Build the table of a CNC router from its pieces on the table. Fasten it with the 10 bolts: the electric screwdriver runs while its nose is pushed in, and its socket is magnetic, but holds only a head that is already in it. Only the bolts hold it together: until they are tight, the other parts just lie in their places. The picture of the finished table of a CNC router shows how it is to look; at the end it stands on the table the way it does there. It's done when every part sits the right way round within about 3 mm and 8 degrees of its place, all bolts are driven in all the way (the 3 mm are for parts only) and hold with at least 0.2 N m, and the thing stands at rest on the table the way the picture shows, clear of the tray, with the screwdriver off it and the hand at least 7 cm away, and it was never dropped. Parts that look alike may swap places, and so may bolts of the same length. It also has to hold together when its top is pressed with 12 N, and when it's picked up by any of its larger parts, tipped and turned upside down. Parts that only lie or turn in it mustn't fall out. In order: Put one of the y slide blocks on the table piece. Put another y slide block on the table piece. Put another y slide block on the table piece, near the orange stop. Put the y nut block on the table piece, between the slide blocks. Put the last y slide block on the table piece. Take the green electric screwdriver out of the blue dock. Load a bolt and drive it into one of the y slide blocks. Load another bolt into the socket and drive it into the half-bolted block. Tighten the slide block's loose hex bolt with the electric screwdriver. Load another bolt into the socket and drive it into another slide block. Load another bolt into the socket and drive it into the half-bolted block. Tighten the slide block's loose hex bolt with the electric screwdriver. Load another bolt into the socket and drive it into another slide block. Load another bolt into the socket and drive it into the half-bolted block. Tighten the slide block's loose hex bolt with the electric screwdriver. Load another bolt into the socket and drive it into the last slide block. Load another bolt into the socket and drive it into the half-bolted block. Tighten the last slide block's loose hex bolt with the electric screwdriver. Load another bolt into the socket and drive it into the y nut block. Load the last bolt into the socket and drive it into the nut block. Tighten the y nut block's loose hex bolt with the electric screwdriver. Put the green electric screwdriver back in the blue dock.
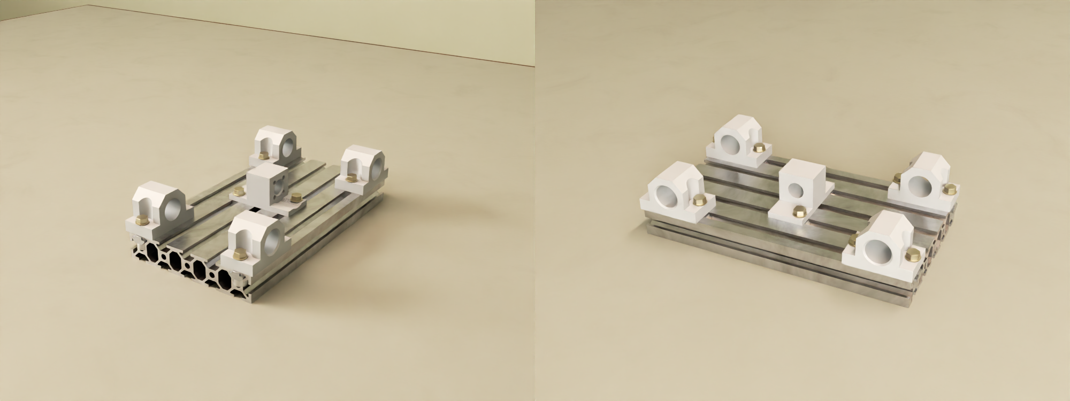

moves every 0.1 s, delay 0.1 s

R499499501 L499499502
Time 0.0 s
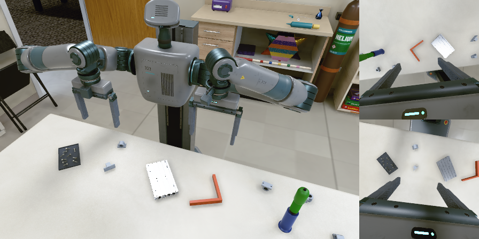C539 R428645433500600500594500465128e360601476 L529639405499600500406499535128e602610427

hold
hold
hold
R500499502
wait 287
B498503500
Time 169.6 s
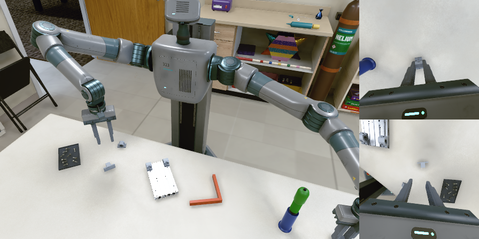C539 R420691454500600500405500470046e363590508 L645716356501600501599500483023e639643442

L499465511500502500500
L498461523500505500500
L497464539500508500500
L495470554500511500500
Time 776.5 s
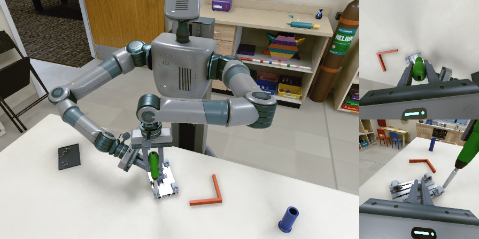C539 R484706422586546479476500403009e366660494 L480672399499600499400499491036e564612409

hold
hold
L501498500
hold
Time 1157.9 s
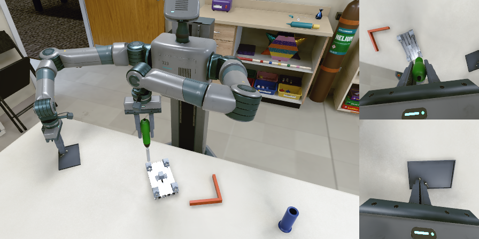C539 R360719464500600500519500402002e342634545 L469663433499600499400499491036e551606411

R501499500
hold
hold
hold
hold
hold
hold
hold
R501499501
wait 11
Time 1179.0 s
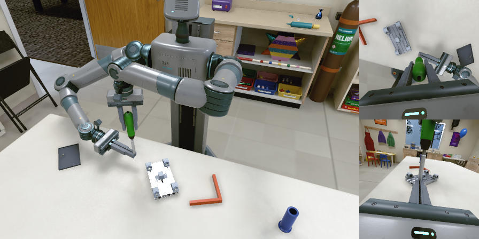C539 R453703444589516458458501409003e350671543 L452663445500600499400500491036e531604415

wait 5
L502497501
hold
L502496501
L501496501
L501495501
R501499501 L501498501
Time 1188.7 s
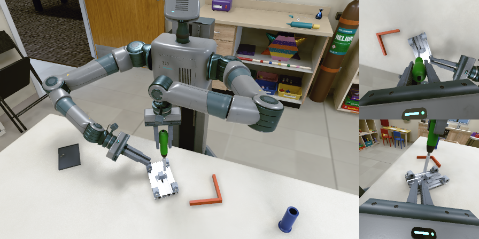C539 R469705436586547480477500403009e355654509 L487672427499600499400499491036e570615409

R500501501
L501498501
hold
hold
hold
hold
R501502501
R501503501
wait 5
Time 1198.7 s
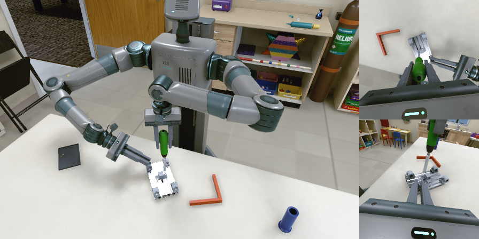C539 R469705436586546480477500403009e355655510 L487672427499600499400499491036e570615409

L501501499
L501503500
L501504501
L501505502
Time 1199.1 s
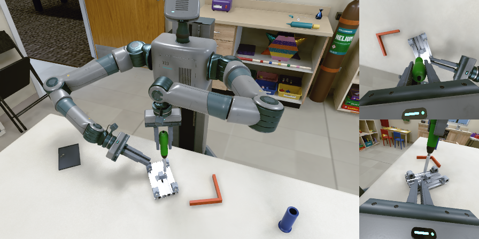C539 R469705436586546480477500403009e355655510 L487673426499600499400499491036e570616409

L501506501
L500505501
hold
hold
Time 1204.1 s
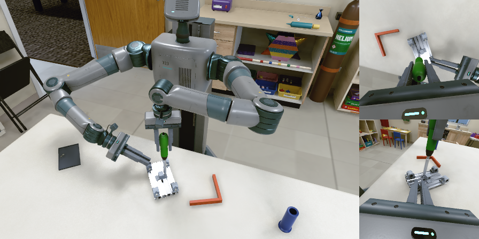C539 R469705436586546480477500403009e355655510 L487675426499600499400499491036e570617409

L501502501
L500503500
L500503500
L500504501
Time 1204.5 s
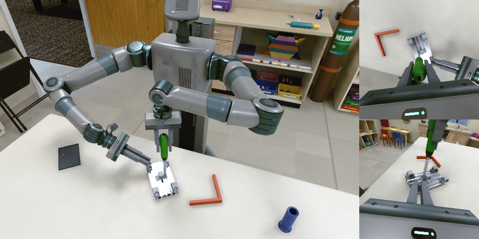C539 R469705436586546480477500403009e355655510 L487676426500600499400500491036e570617409

R501503501
L501504501
L501504501
hold
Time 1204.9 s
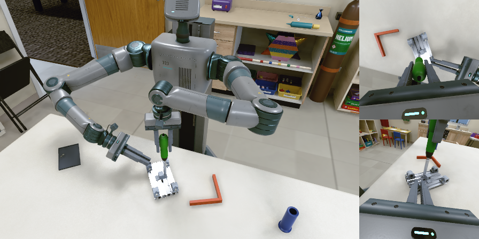C539 R469705436586546480477500403009e355655510 L487676426500600499400500491036e570618409

hold
hold
L501503501
hold
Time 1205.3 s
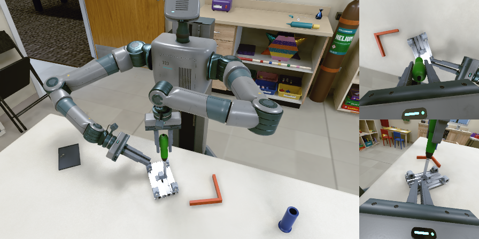C539 R469705436586546480477500403009e355655510 L487677426500600499400499491036e570618409

L501504501
hold
hold
hold
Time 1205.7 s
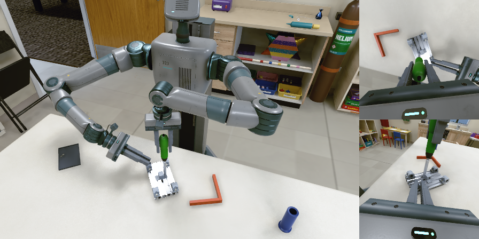C539 R469705436586546480477500403009e355655510 L487677426499600499400499491036e570618409

hold
hold
hold
hold
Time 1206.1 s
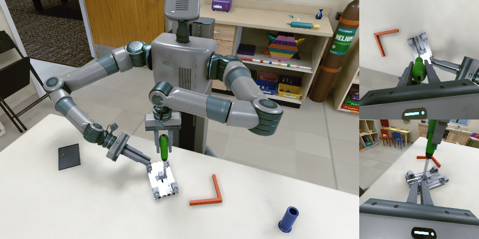C539 R470705436586546480477500403009e355655510 L487677426499600499400499491036e570618409

hold
hold
hold
hold
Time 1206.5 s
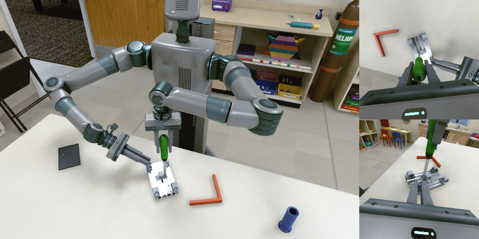C539 R470705436586546480477500403009e355655510 L487677426499600499400499491036e570618409

L501501501
L501499501
L501498501
L501498501
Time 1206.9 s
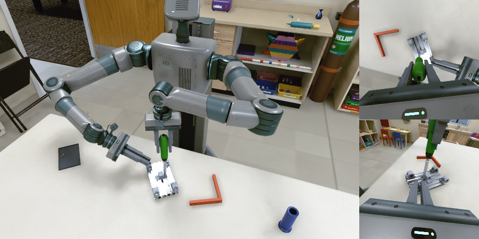C539 R470705436586546480477500403009e355655510 L487677426499600499400499491036e570618409

hold
hold
hold
hold
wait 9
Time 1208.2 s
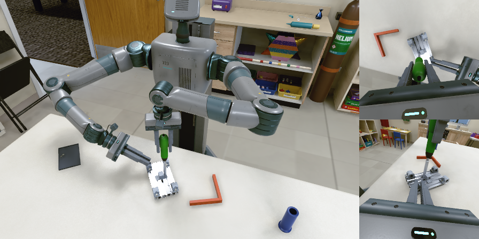C539 R470705436586546480477500403009e355655510 L487677426499600499400499491036e570618409

hold
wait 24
L501498501
L501497501
L501496501
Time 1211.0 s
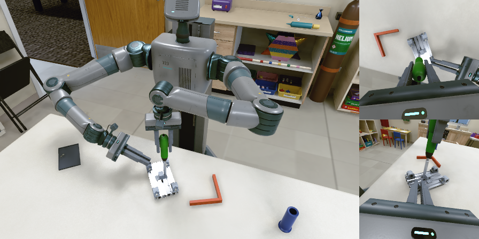C539 R470705436586546480477500403009e355655510 L487677426499600499400499491036e570618409

L501498501
hold
hold
hold
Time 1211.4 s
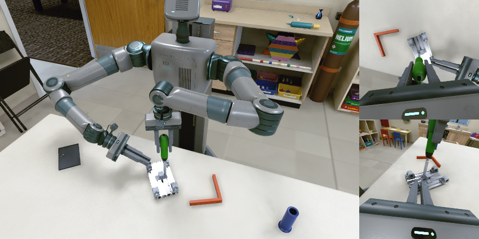C539 R470705436586546480477500403009e355655510 L487677426499600499400499491036e570618409

hold
hold
hold
hold
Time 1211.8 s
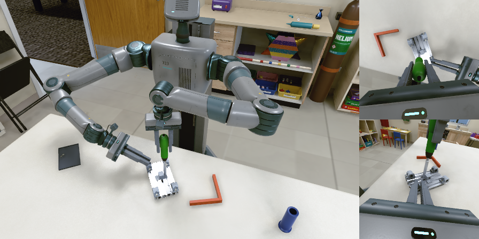C539 R470705436586546480477500403009e355655510 L487677426499600499400499491036e570618409

hold
hold
hold
hold
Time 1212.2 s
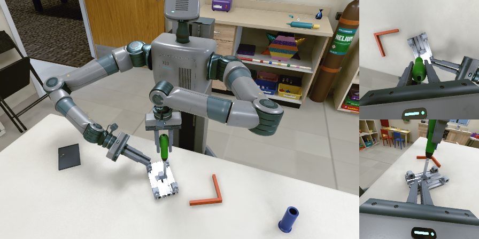C539 R470705436586546480477500403009e355655510 L487677426499600499400499491036e570618409

hold
hold
hold
hold
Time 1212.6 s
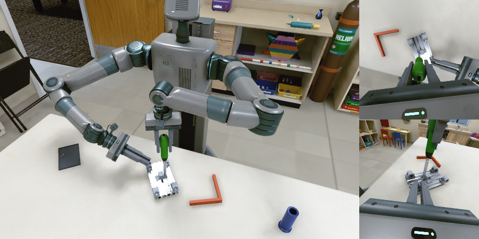C539 R470705436586546480477500403009e355655510 L487677426499600499400499491036e570618409

hold
hold
hold
hold
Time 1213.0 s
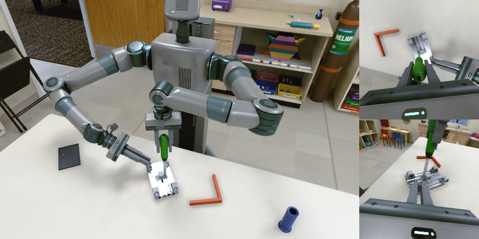C539 R470705436586546480477500403009e355655510 L487677426499600499400499491036e570618409

hold
hold
hold
hold
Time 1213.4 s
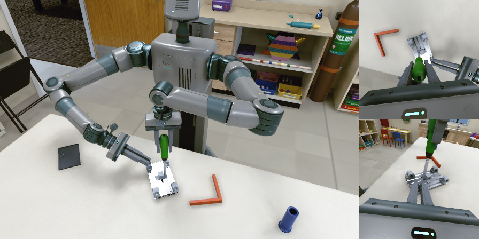C539 R470705436586546480477500403009e355655510 L487677426499600499400499491036e570618409

hold
hold
hold
hold
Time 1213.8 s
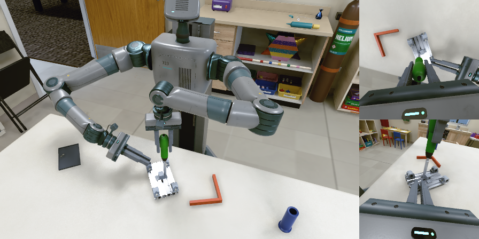C539 R470705436586546480477500403009e355655510 L487677426499600499400499491036e570618409

hold
hold
hold
hold
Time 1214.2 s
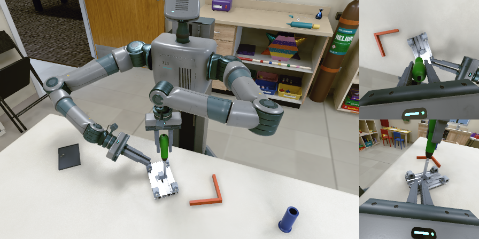C539 R470705436586546480477500403009e355655510 L487677426499600499400499491036e570618409

hold
hold
hold
hold
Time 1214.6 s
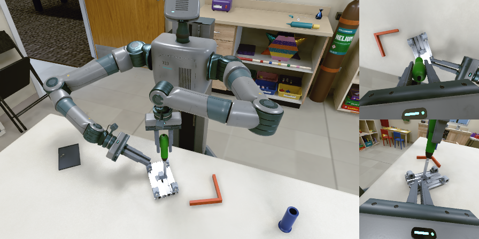C539 R470705436586546480477500403009e355655510 L487677426499600499400499491036e570618409

hold
hold
hold
hold
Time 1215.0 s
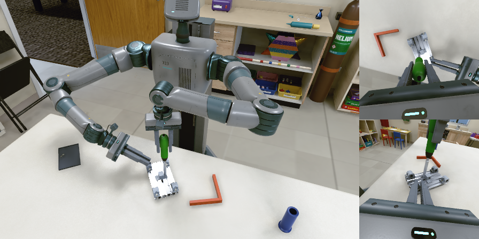C539 R470705436586546480477500403009e355655510 L487677426499600499400499491036e570618409

hold
hold
hold
hold
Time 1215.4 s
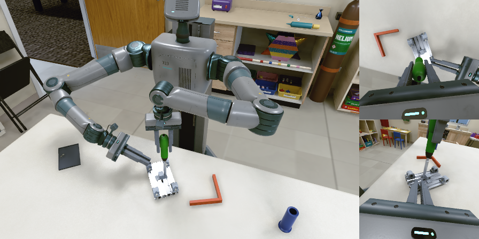C539 R470705436586546480477500403009e355655510 L487677426499600499400499491036e570618409

hold
hold
hold
hold
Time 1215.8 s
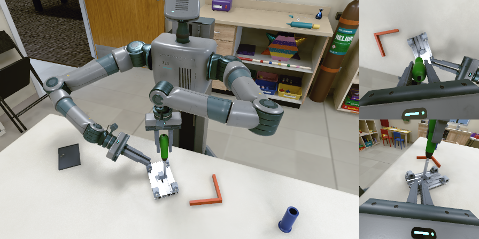C539 R470705436586546480477500403009e355655510 L487677426499600499400499491036e570618409

hold
hold
hold
hold
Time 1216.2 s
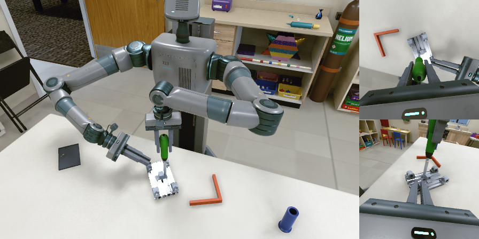C539 R470705436586546480477500403009e355655510 L487677426499600499400499491036e570618409

L501495501
L501492501
L501486501
L501479501
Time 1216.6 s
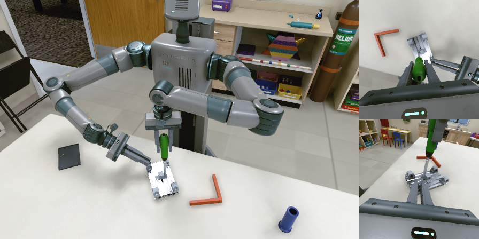C539 R470705436586546480477500403009e355655510 L487675426499600499400499491036e570617409

L500471501
L500467501
L500469501
R500502501 L500477501
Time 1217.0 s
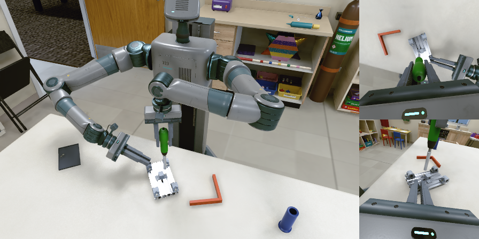C539 R470705436586546480477500403009e355655510 L487665427499600499400499491036e570612410

R500496501 L500486500
R500488501501500501505
R498475502500500502500 L501496501
R493468503499499503500
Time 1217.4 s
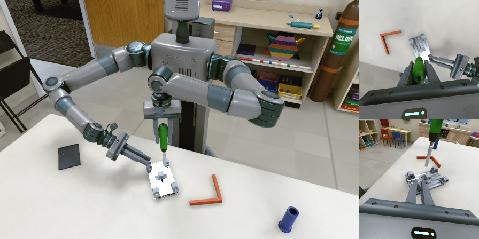C539 R469701436586547480477500403014e354653510 L487663426499600499400499491036e569610410

R483475505497498506500
R472487507494495510500
R458500509492493515500
R447507513490490519500e488477521
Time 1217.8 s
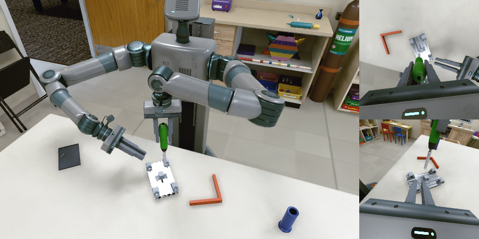C539 R459697438581556481483492402014e351645513 L487663426499600499400499491036e569610410

R438511515490488522500
R433511517489486523500
R431512517490485524500
R430512517491484524500e491481523
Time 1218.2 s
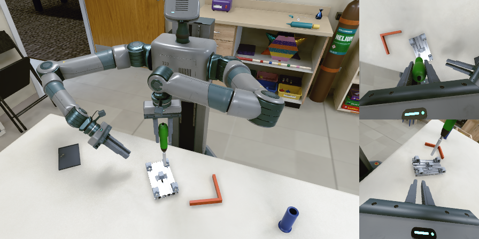C539 R438701443568572484501478403014e347638522 L487663427499600499400499491036e569610410

R429512517492483525500
R429512517492483525500
R429512517493482524500
R428511517495481524500e496488516
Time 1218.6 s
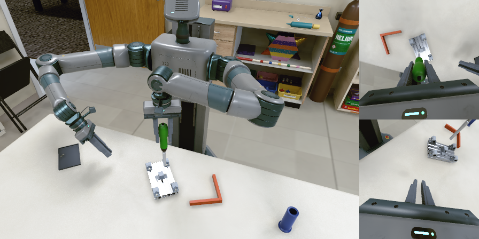C539 R418705447552585488523472407014e344634530 L487663426499600499400499491036e569611410

R428510517496480524500
R427510516497480523500
R428511517498479523500
R428511517499479523500e498493510
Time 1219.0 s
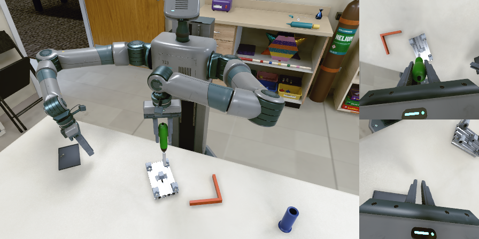C539 R392709453529595493552478417014e343631536 L487663426499600499400499491036e569610410

R430510517500479522500
R433509516501480521500
R440507515502482519500
R451505513502485516500
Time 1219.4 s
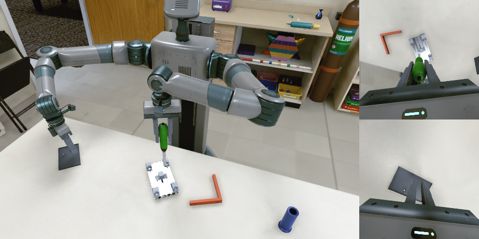C539 R373712457511599498570491429014e342629540 L487663427499600499400499491036e569609410

R464503509502489512500
R476501506502493508500
R487500504501496505500
hold
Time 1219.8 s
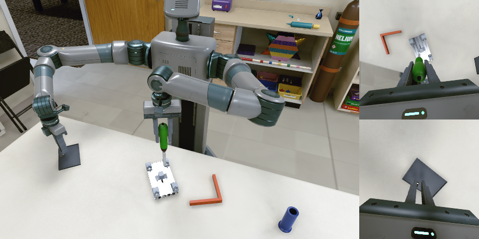C539 R363713460501600500577499436014e342629541 L487663427499600499400499491036e569609410

hold
hold
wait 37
R502500500
R503501500
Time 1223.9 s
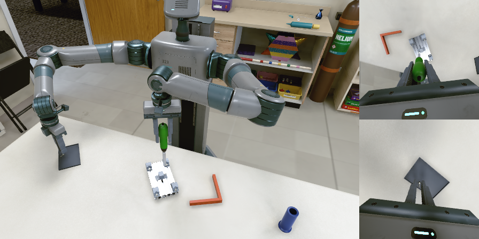C539 R363713460500600500577500437014e342629541 L487663427499600499400499491036e569609410

R503504501
R502507502
R501509502
R501509502
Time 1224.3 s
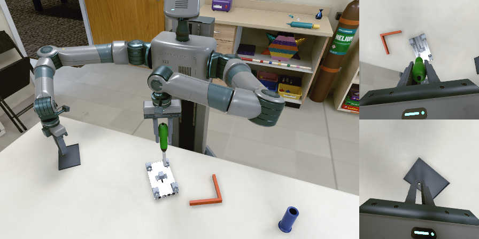C539 R363716460500600500577500437014e342630541 L487663427499600499400499491036e569609410

R501507501
R501506500
R501505500
R502504500
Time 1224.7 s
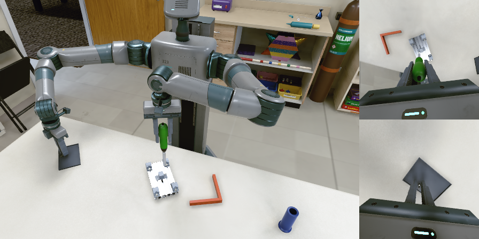C539 R363718460500600500577500437014e342631540 L487663427499600499400499491036e569609410

hold
R501501500
hold
R501499501500500500485
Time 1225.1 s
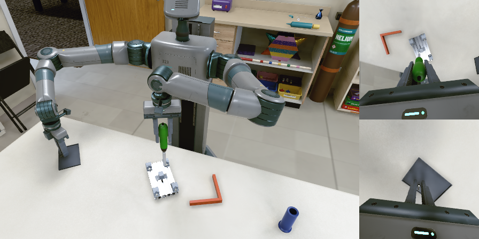C539 R363719460500600500577500437014e342631540 L487663427499600499400499491036e569609410

hold
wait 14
R501498500
R501493500
R502487500
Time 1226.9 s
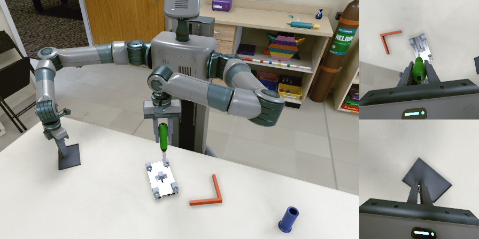C539 R363718460500600500577500437008e342631540 L487663427499600499400499491036e569609410

R503483500500504500500
R504482501500509500500
R505487501500517500500
R507492501500525500500
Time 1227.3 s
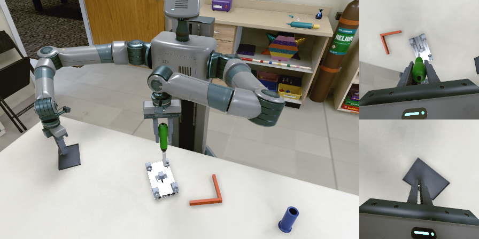C539 R364714460500600500572500431008e342630541 L487663427499600499400499491036e569609410

R509496501500531500500
R510498501500535500500
R511498502500537500500e501498495
R511498502500538500500
